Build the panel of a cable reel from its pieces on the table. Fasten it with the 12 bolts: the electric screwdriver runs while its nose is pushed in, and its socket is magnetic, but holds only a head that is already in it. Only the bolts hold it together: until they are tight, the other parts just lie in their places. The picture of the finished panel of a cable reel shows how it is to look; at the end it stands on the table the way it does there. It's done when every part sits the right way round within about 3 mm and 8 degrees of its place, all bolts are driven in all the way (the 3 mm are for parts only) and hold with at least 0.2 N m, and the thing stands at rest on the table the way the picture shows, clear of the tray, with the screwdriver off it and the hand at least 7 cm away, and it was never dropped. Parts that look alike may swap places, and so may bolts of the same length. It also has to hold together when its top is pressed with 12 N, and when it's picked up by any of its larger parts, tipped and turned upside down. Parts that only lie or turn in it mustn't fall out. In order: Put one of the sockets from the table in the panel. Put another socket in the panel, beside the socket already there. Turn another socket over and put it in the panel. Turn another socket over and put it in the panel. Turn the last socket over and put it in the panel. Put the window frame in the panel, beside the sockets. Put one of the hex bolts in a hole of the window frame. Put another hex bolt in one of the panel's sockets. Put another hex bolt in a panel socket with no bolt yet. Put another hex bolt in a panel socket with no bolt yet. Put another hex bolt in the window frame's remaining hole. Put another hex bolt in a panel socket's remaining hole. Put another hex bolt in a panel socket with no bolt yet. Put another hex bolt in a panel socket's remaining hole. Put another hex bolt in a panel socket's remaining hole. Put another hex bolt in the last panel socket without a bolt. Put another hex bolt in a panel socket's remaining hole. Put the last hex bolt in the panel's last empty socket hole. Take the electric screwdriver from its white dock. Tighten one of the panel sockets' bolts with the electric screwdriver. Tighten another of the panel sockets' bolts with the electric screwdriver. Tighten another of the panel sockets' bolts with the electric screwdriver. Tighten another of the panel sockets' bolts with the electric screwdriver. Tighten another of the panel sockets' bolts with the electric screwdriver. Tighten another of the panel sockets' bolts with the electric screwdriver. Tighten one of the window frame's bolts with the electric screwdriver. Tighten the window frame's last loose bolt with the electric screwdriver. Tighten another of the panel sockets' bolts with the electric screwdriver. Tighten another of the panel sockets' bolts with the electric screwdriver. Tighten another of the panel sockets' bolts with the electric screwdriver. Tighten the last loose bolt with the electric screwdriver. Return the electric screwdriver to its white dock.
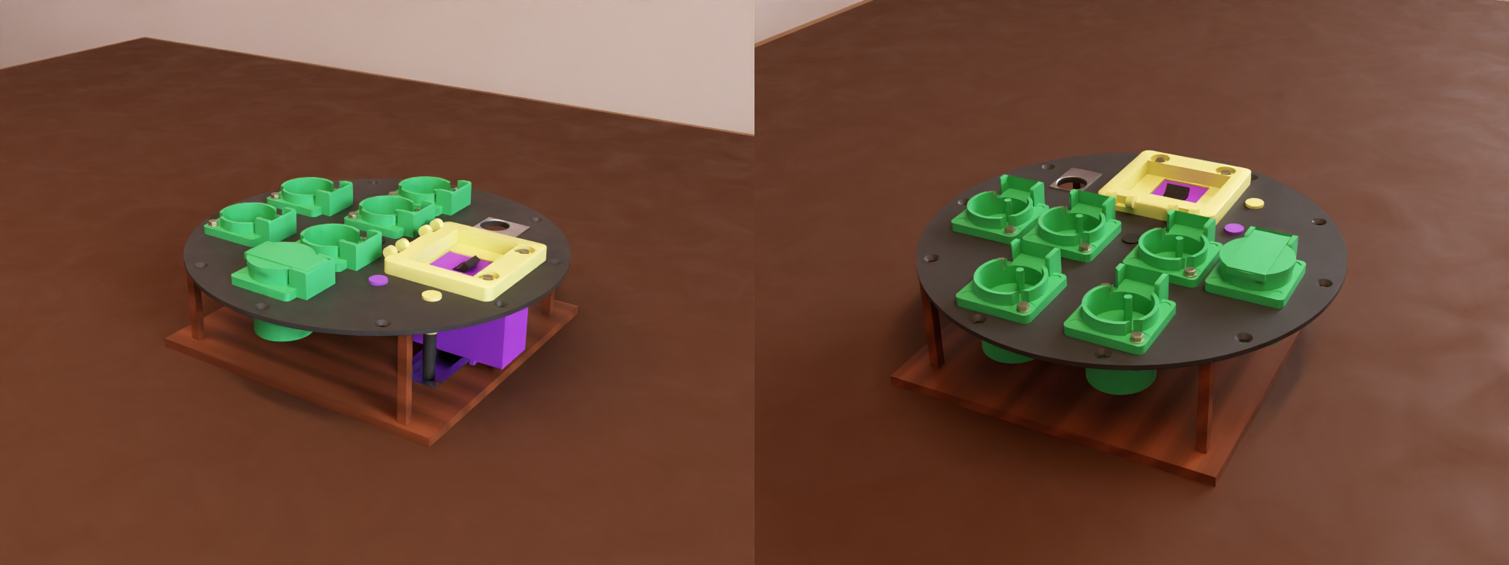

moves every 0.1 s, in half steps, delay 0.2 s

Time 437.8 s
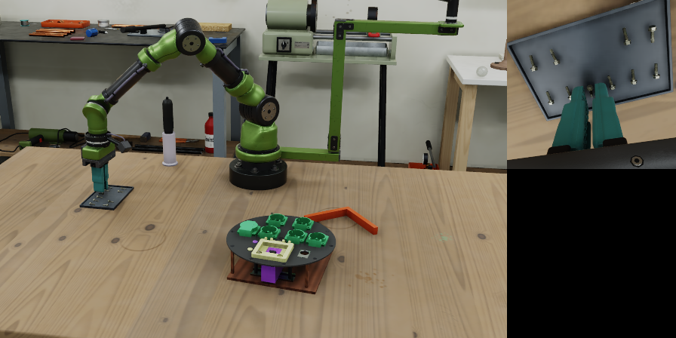C521 R395672655497600501472500404010e458567655

R514508496
R507512498
R503512499
R502510501
R500506500
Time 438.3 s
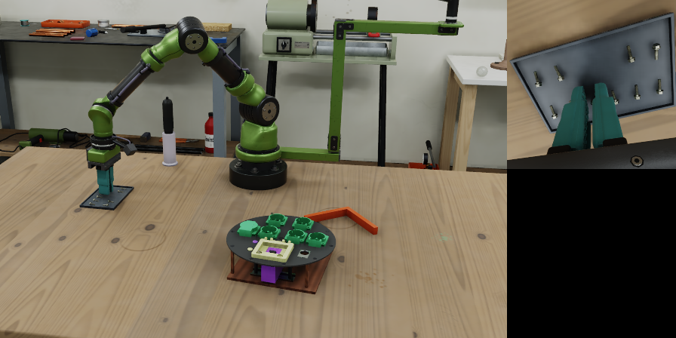C521 R399674655497600501472500404010e460566654

hold
hold
R500500500500500500497
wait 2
R500500500500500500504
hold
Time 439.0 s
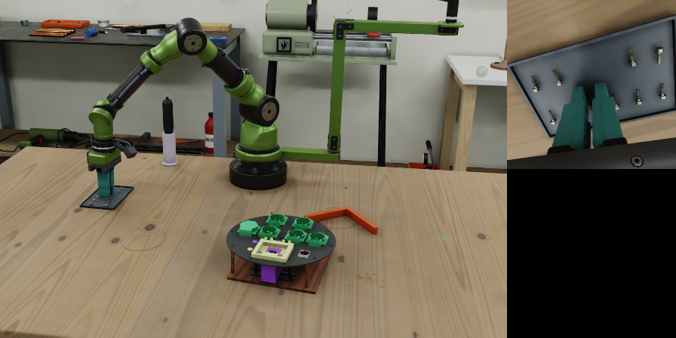C521 R399675655497600501472500404010e459567654

R500500500500500500507
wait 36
R503490499
R508474496
R520462483501498498500
R541462463500498494500
R557466445502496488500
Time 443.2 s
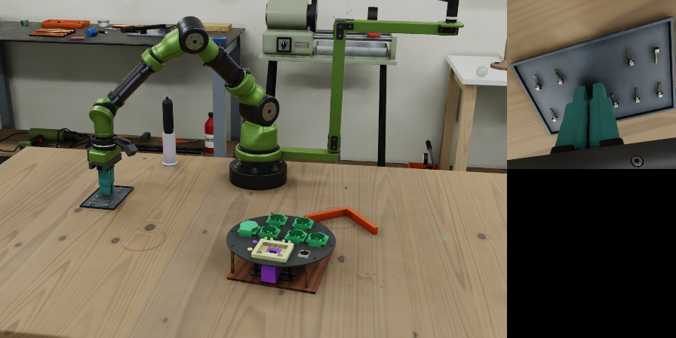C521 R400673654497600501472500404006e461565655

R567472435504494482500
R572478431503490476500
R575482429503488470500
R575484429504488468500
R575484429504490468500
